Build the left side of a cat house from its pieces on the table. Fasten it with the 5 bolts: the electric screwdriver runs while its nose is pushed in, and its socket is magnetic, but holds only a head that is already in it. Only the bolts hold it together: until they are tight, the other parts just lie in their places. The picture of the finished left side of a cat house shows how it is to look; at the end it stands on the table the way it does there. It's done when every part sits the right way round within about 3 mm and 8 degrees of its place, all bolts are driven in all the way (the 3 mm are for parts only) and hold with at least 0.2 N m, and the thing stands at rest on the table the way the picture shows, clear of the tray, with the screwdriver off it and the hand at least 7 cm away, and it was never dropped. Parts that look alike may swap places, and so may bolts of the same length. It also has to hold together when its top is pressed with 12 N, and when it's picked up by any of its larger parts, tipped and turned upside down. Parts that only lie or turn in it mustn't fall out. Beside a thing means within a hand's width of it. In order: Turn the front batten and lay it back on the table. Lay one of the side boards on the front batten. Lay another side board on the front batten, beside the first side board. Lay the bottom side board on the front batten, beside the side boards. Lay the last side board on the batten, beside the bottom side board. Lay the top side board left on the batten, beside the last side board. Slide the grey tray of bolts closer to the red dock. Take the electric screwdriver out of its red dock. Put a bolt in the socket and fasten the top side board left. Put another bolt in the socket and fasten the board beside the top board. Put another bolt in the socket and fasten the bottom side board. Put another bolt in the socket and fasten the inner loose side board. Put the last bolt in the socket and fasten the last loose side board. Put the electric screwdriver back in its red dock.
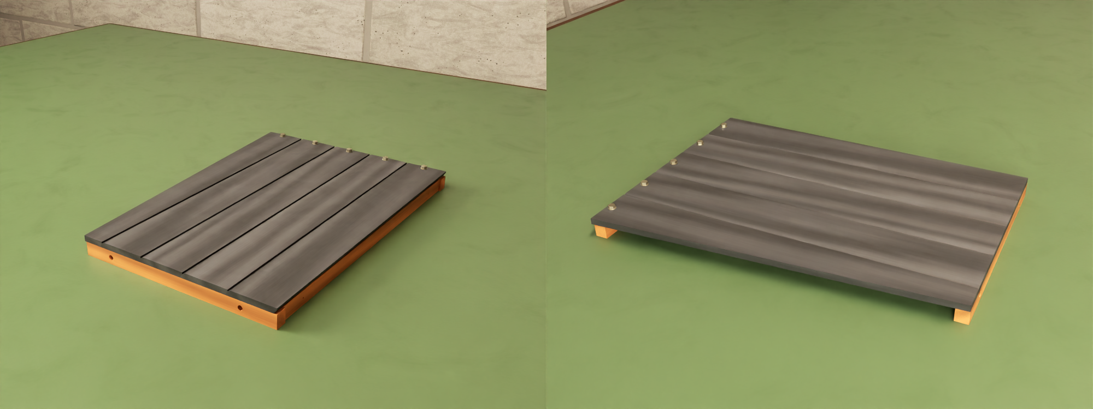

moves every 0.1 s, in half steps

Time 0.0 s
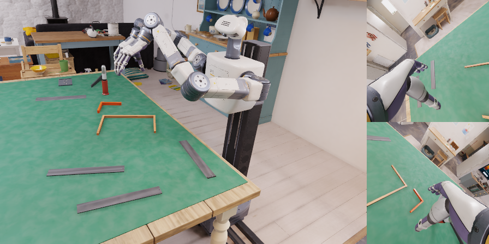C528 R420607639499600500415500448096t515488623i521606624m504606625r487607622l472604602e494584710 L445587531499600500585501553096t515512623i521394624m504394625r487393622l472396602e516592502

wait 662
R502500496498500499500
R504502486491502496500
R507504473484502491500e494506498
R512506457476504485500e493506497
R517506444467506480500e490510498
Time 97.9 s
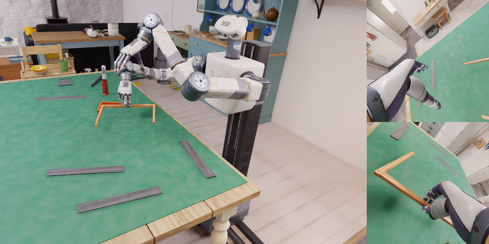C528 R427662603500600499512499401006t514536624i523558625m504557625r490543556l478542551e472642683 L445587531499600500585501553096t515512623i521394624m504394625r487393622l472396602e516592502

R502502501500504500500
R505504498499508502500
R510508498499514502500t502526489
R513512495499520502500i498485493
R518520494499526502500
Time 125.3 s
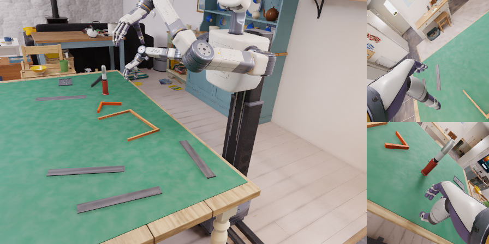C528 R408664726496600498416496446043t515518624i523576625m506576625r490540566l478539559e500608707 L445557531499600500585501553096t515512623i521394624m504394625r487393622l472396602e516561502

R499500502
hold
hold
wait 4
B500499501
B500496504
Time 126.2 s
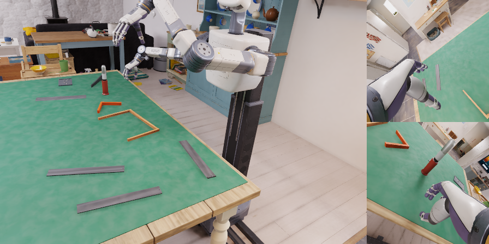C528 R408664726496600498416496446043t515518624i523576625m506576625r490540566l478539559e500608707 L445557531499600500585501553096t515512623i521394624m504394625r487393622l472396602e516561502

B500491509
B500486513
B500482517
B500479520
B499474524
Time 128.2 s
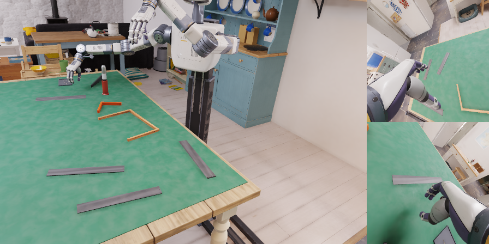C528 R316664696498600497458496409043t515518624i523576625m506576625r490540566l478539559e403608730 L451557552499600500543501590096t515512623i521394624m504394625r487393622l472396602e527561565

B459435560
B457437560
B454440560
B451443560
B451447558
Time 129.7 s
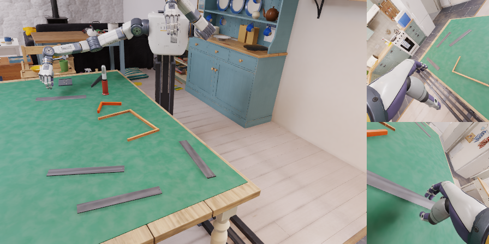C528 R288664663500600496518496402043t515518624i523576625m506576625r490540566l478539559e341608740 L481557622499600499484501599096t515512623i521394624m504394625r487393622l472396602e536561674

B468485533
B472489529
B475491525
B479492521
B483494518
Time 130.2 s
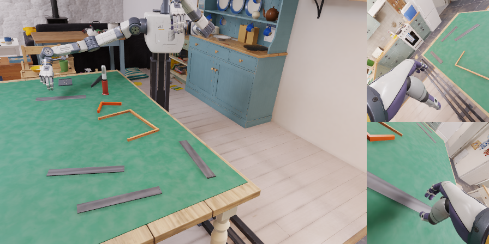C528 R291664658500600496527496404043t515518624i523576625m506576625r490540566l478539559e336608740 L488557636499600499475501597096t515512623i521394624m504394625r487393622l472396602e536561694

B487496513
B491498509
B495499505
hold
hold
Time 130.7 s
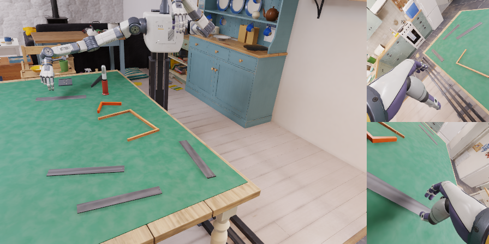C528 R292664657500600496529496404043t515518624i523576625m506576625r490540566l478539559e335608740 L490557640499600499472501596096t515512623i521394624m504394625r487393622l472396602e537561701

hold
hold
hold
hold
hold
hold
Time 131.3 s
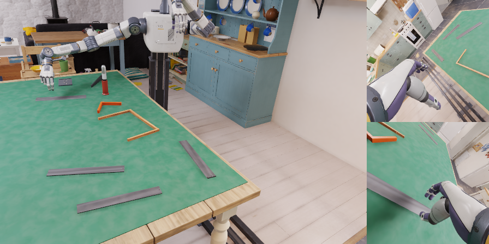C528 R292664657501600496529496404043t515518624i523576625m506576625r490540566l478539559e335608740 L490557640499600499472501596096t515512623i521394624m504394625r487393622l472396602e537561700

hold
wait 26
R503504499
R507512494
R511522489500498500500
R512528488
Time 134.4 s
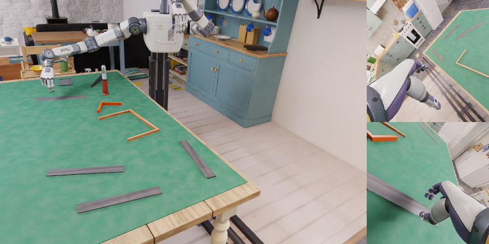C528 R293666656501600496530496405043t515518624i523576625m506576625r490540566l478539559e335609739 L490557640499600499472501596096t515512623i521394624m504394625r487393622l472396602e537561700

R513528486
R512526488
R508518492
R503508497500498500500
hold
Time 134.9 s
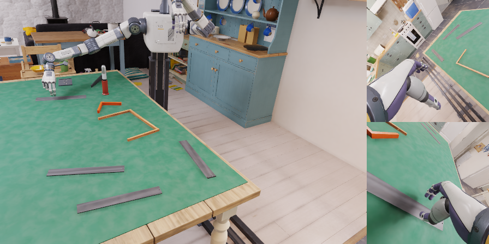C528 R296671654501600496531496405043t515518624i523576625m506576625r490540566l478539559e337611737 L490557640499600499472501596096t515512623i521394624m504394625r487393622l472396602e537561700

hold
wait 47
R500506500
R500510500
R500518500
R500524500
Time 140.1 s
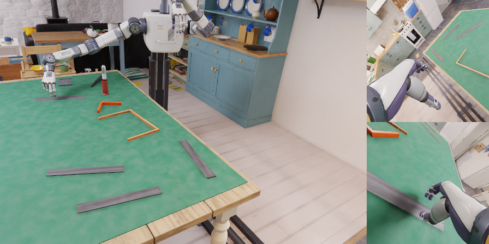C528 R296672654501600496531496405043t515518624i523576625m506576625r490540566l478539559e337611736 L490557640499600499472501596096t515512623i521394624m504394625r487393622l472396602e537561700

R500526500
R500526500
R500518500
R500512500
hold
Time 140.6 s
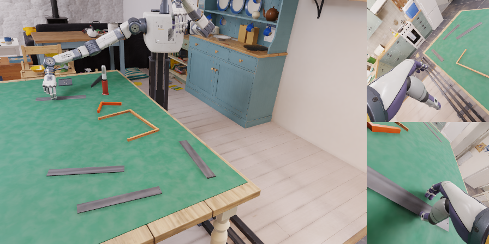C528 R296678654501600496531496405043t515517624i523576625m506576625r490540566l478539559e339613733 L490557640499600499472501596096t515512623i521394624m504394625r487393622l472396602e537561700

hold
hold
hold
Rt500501500
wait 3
Rt499500500
R500504500
R500508500
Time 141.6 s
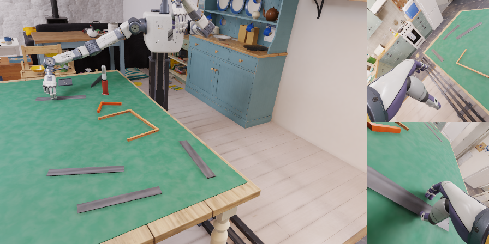C528 R296678654501600496531496405043t515518624i523576625m506576625r490540566l478539559e339613733 L490557640499600499472501596096t515512623i521394624m504394625r487393622l472396602e537561700

R500512500
R500514500
hold
R499512502t500503500
hold
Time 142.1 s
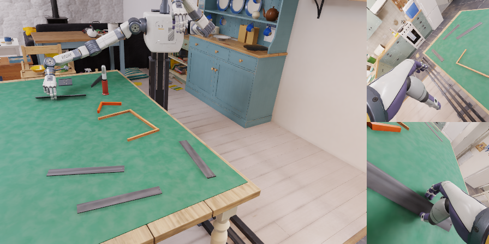C528 R296679654500600497531497405045t515516624i523576625m506576625r490540566l478539559e339613733 L490557640499600499472501596096t515512623i521394624m504394625r487393622l472396602e537561700

R498512504t500503501
R498510504t500503501
R498510506
R498510506t500502500
R498512506
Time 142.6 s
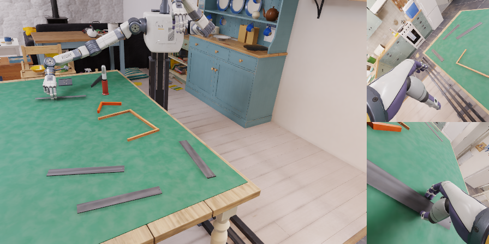C528 R295679655500600497531497405040t515520625i523576625m506576625r490540566l478539559e339613734 L490557640499600499472501596096t515512623i521394624m504394625r487393622l472396602e537561700

Rt500499500
hold
R499510502t500497500
hold
hold
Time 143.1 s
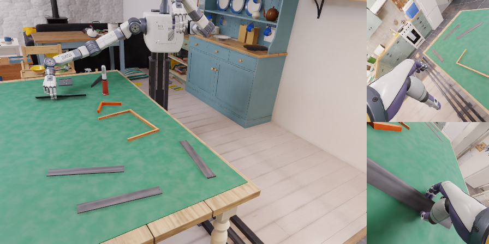C528 R295680656500600497531497405042t515519624i523576625m506576625r490540566l478539559e339614734 L490557640499600499472501596096t515512623i521394624m504394625r487393622l472396602e537561700

Rt500498500e513522495
Rt500498501
Rt500497501
hold
Rt500498500i500498500m500498500
R501510503t500503500i500499500m500499500
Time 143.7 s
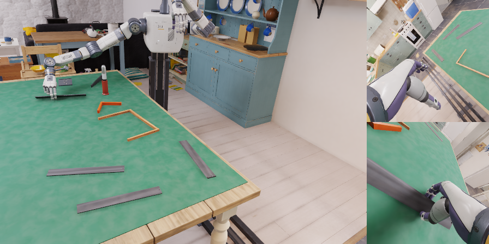C528 R295680655500600496531496405041t515518624i523575625m506575625r490540566l478539559e340616733 L490557640499600499472501596096t515512623i521394624m504394625r487393622l472396602e537561700

R500510504t501508499i500497500m500497500r500500498l501500499
R499508506r500500497l501500498
R498508506t501507499i500497500m500497499
R498508504t501506499i500497499m500497499r500501498l500501498
R500508504i500498500
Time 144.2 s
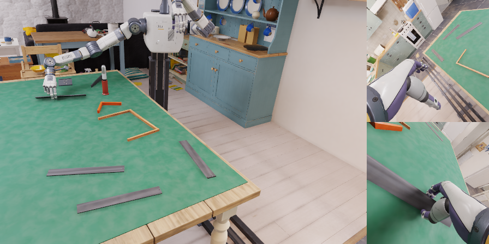C528 R294680657500600497531497405032t515524624i523572625m506571624r490540563l479540557e340616734 L490557640499600499472501596096t515512623i521394624m504394625r487393622l472396602e537561700

R499506506t500505500i500498500m500498500r500501499
R498504510t501505500
R495500511t501505500i500497500m500498500r500500499l500500499
R497498512m500498500
R497498512t501502500i500497500m500497500
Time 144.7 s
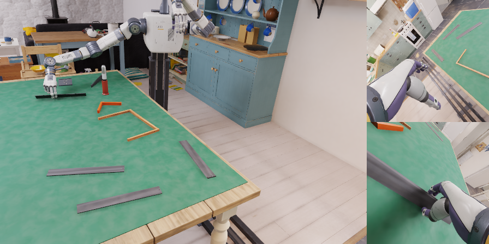C528 R294680659501600497531496405023t515530623i523569625m506568624r490541562l479540555e340617736 L490557640499600499472501596096t515512623i521394624m504394625r487393622l472396602e537561700

R497498512t500503500i500497500m500497500
R497500507t500505499i500497500m500496500
R501500498t500506498i500496499m500496499
Rt501507498i500495499m500496499r499500499
Rt501506499m500496499l500500499
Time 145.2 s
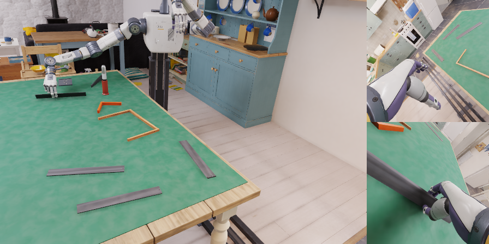C528 R294680660501600496531496405011t516537622i523563624m506563624r490541561l479540555e340617738 L490557640499600499472501596096t515512623i521394624m504394625r487393622l472396602e537561700

Rt500505499i499496499r500501499
Rt500506498i499496499m500496499r500501499
Rt500507498i499496499m500496499r500501499
Rt501507498i500496499m500495499r500500498l500500499
Rt501508498
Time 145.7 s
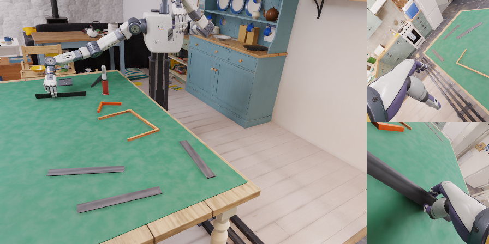C528 R294679660501600496531496405003t516541621i523559623m506559623r490542559l478540554e340617738 L490557640499600499472501596096t515512623i521394624m504394625r487393622l472396602e537561700

Rt501509497i500495499m500494498r500500498
Rt501511496i499494499m499493498r500501499l501501499
Rt501512495i499493498m499492497
R499502502t502514495i499493498m499492497r500501499l500501499
R497502503t502515494i499492498m500492497l500500499
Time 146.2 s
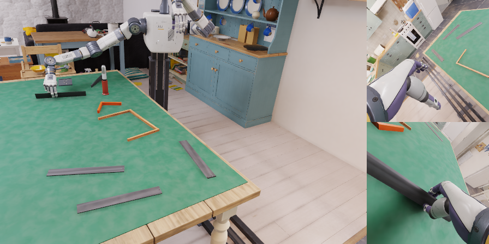C528 R294679660501600496531496405001t516542622i523558624m506558624r490542558l479541553e340617738 L490557640499600499472501596096t515512623i521394624m504394625r487393622l472396602e537561700

R497498503t502516493i499492497m500491496r500500499l500500499
R499492502t502516493i499490497m500490496r500500499
R499478502t502517493m499489495
R500466500l500501499
R500454500t502519492r499501499
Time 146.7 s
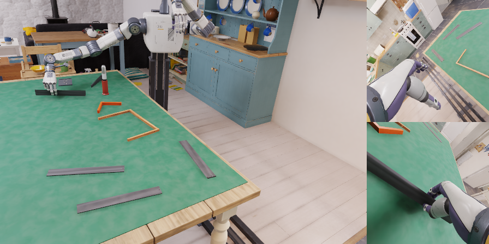C528 R293674661501600496531496405000t516542622i524557625m506556624r490542557l478542551e339616740 L490557640499600499472501596096t515512623i521394624m504394625r487393622l472396602e537561700

R500444500i498490496m500491496
R498438499
R500438500
R500454500
R500476500
